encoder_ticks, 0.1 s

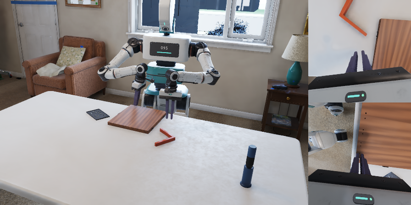R joints 49 32 -67 125 -119 117 1, 315 -152 44, -3 -17 -99, 98 -18 0, 6. L joints 67 21 -66 80 -114 100 53, 523 115 70, 0 -1 -100, 2 -100 1, 16. Torso joints 328. Base. Camera 2025 326 767, -91 -19 -37, -21 98 3
2603,2417,1291,3468,693,3380,2061,6,2807,2292,1302,2957,749,3189,2650,16,328,0,0,2048

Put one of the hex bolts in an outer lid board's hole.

2697,2381,1175,3422,742,3373,2124,0,2807,2291,1302,2957,750,3189,2650,16,327,0,0,2048
